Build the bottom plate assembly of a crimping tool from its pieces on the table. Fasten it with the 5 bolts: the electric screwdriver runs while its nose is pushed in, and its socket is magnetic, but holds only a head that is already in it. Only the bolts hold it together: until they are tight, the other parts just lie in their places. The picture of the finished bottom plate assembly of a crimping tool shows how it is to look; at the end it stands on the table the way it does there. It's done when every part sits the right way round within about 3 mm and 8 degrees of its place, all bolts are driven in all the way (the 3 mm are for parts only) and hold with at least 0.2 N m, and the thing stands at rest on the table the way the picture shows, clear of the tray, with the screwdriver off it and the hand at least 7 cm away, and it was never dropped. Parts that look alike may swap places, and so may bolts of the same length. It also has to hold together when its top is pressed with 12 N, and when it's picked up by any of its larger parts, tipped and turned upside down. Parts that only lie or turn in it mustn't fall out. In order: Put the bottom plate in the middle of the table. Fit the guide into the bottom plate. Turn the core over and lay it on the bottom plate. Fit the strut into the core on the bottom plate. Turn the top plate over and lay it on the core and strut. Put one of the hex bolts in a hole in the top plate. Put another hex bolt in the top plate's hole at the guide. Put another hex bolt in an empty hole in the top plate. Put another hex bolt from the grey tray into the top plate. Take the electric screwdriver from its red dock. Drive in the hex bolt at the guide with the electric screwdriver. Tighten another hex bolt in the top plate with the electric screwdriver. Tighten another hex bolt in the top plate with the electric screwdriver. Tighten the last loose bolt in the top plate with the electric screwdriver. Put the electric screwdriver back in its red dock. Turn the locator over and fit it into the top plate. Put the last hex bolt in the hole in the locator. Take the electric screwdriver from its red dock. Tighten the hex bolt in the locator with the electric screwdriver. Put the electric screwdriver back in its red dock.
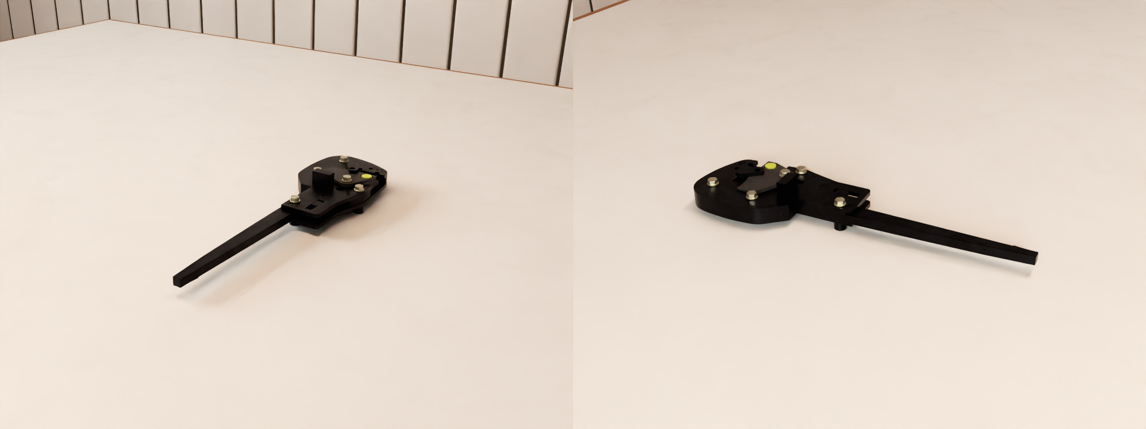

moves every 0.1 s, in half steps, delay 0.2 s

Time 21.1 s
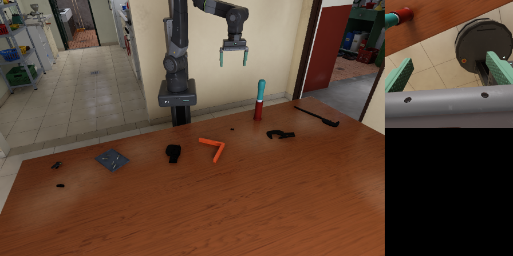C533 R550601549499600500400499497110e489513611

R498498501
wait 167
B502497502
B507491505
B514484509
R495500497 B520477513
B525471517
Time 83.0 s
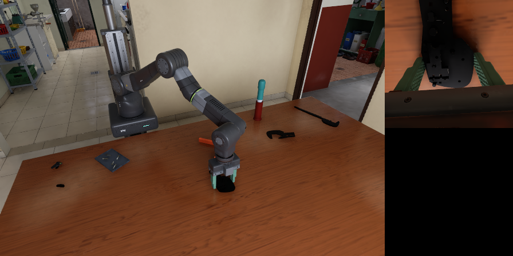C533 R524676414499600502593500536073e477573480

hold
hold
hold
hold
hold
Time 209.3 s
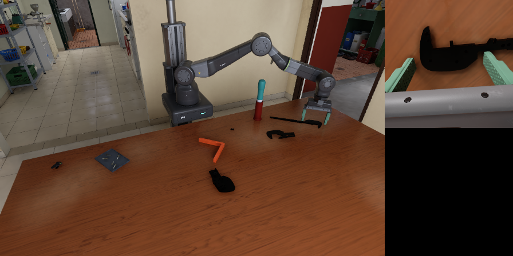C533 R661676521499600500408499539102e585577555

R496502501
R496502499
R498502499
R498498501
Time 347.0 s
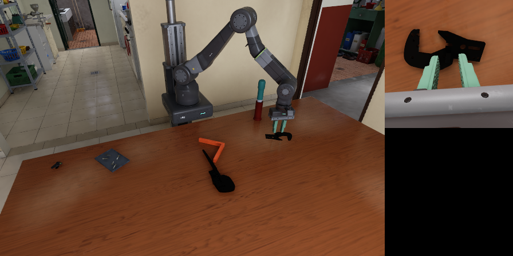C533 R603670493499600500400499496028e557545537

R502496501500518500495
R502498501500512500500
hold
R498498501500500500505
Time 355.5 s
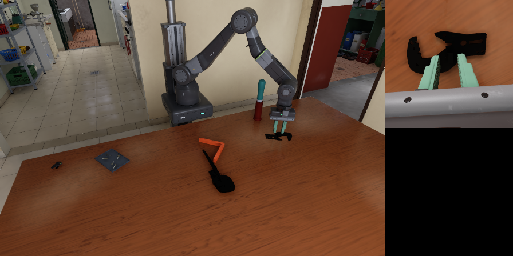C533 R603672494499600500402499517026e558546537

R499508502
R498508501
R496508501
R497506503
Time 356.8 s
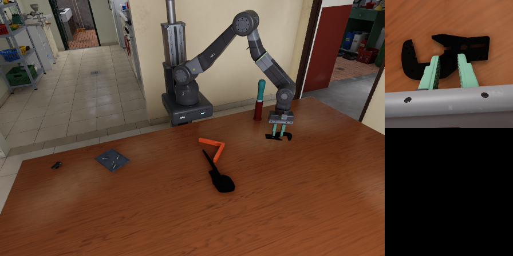C533 R603676494499600500401499517026e559548536

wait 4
R497496503
R499496502500500500474
hold
R498498501
hold
hold
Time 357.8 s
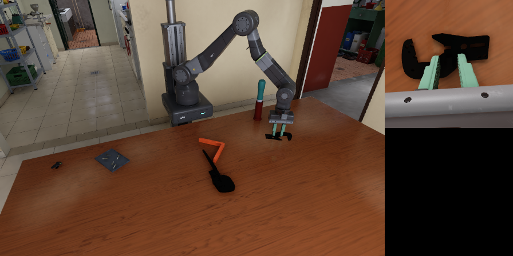C533 R603676494499600500401499517026e559548537

hold
hold
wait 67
R498490501
R498478501
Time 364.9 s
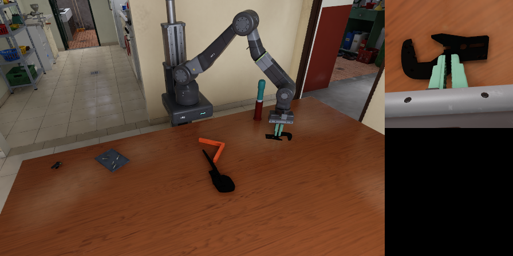C533 R603676494499600500401499517007e559548537

R487466491500504500500
R471456479500510500500
R454458461500518500500
R440462448500522500500
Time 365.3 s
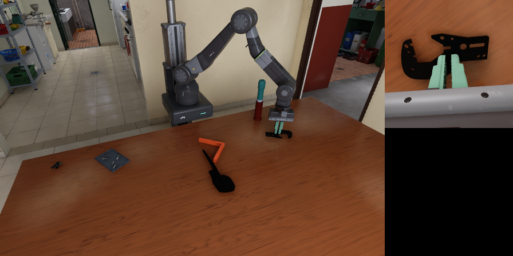C533 R601671493499600500402499519007e557545537

R431472440500524500500
R428480437500526500500
R428488435500528500500
R427494433500528500500
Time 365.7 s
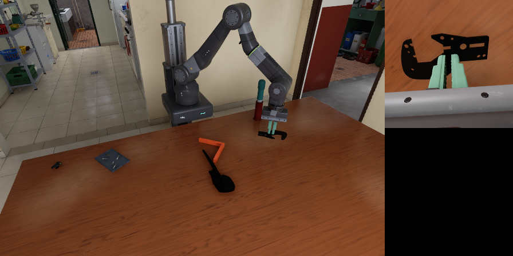C533 R588664481499600500407499536007e548540532

R427498433498526501500
R426498436498526501500
R426498436500528500500
R426498436500528500500
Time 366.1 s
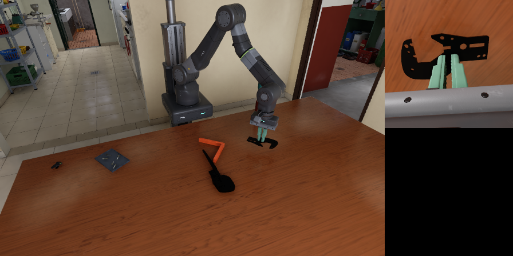C533 R574663467499600500415499553007e540540524

R428498435498526501500
R429496433498526501500
R429496433500528500500
R430496435500528500500
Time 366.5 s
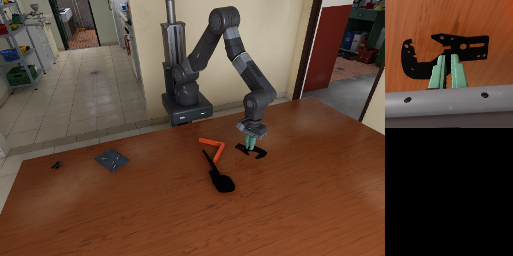C533 R556663451499600500430499571007e532541515

R428498437500526500500
R429500439500526500500
R428502437498528501500
R428504435499526502500
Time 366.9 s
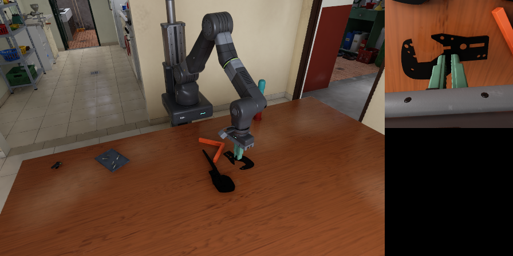C533 R540664436499600502446498584007e524544506

R435508439501524502500
R446514449500520500500
R464518469498512501500
R485518490498506501500
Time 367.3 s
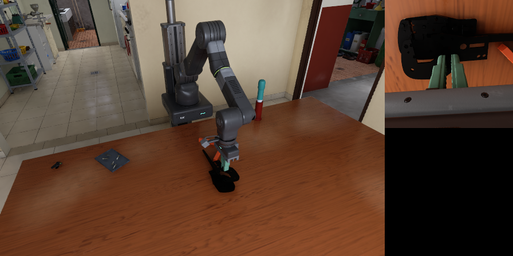C533 R525665422499600502464498593007e517551497

R498512501
hold
hold
hold
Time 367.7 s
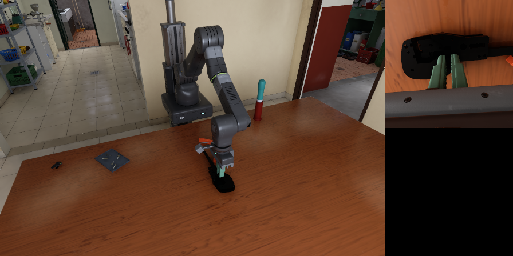C533 R522669420498600501468498595007e515555493

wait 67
R501500502
R501502502
R502504501
R502504501498500499500
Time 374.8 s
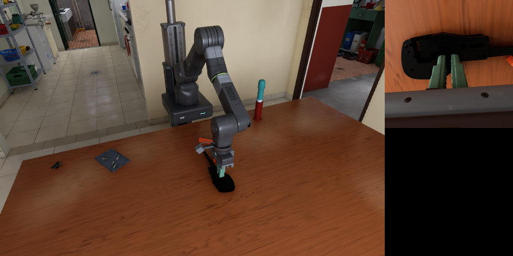C533 R522669420498600501468498595007e515555493

R502504501
R502502501
hold
R501500502
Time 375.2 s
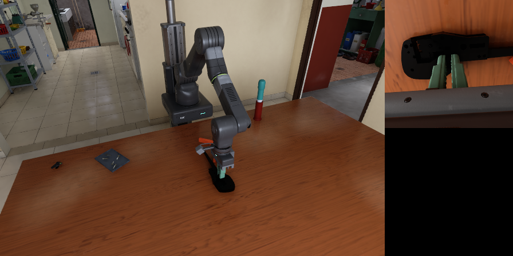C533 R523671420499600500468499595007e515555492

R499500502
hold
R499500502
R499502502
hold
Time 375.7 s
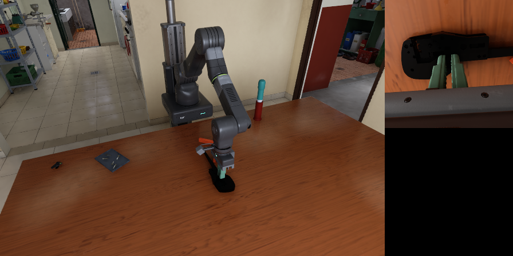C533 R523671420499600500467499595007e515555492

R501498502
R503498503
hold
R501500502
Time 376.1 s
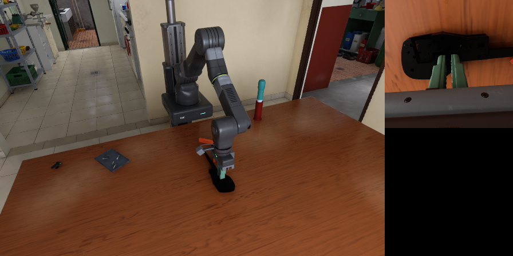C533 R523672420499600500467499595007e516556492

R498500501
hold
hold
R498502501
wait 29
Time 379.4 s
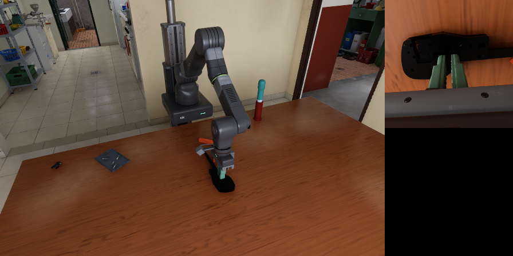C533 R523672420499600500468499595007e516556492

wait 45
R502502501
R505500503
R509500502
R511500503
R512500505
R510498506
R512498505
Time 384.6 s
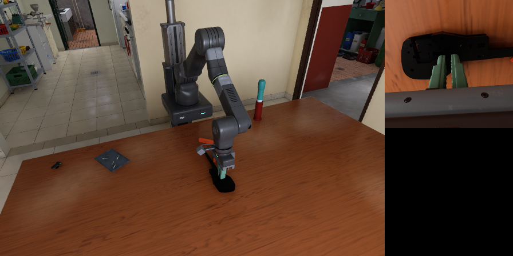C533 R524672420499600500468499595007e516556492

R510498506
hold
R505500505502500499515
hold
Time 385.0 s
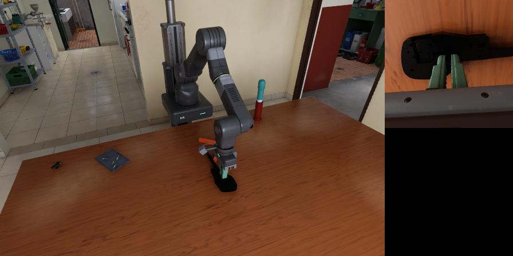C533 R525672420498600500468499595007e517556493

hold
hold
hold
hold
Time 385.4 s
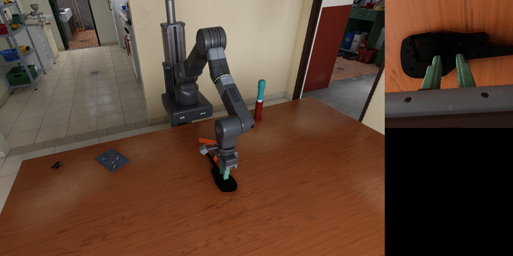C533 R526672421498600501468499595022e518556493

hold
hold
hold
hold
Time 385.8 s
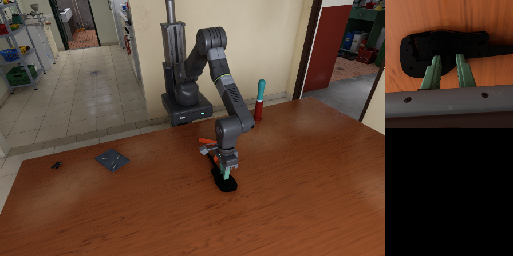C533 R526672421499600501468498595022e517556493

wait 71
R498496501
R498488501
R497478503498500499503
R477470508
R454468515500500500509
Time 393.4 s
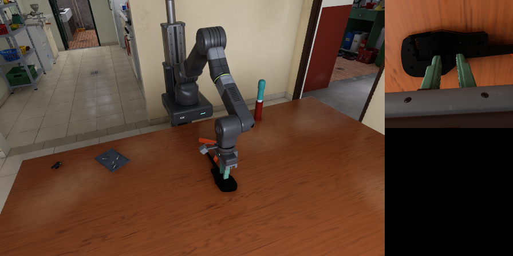C533 R526670421499600501468499595022e517555493

R429476522
R414486526500500500509
R408490528
R409490530500500500511
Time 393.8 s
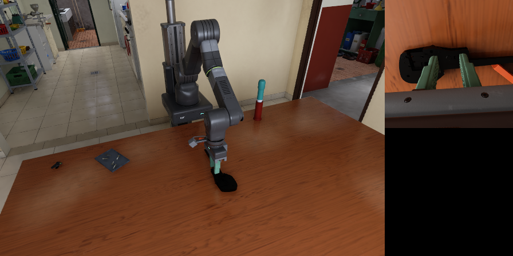C533 R514665424499600501468499595040e511549496

R407490530
R405492533501500502512
R406492535
R408490534500500500511
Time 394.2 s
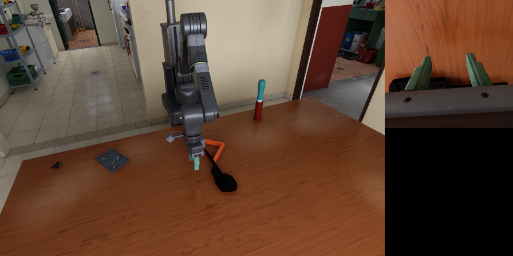C533 R493663430500600500468500595061e500543499

R407488532
R407488530500500500512
R407490530
R409492532501500502510
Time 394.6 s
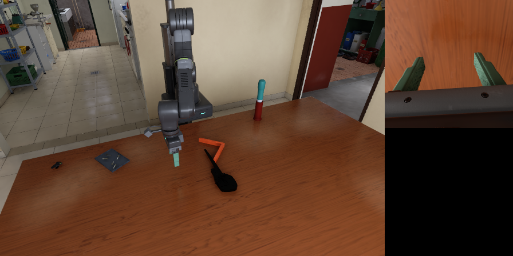C533 R472661437500600500468500595084e489539502

R411490529
R409490530500500500508
R409488532
R411486531501500502504
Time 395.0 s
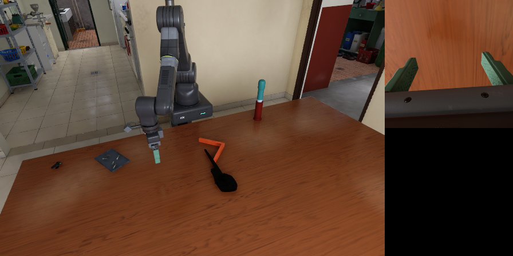C533 R452659444500600500468500595104e478536505

R409488530
R407490530
R407490530
R409490530
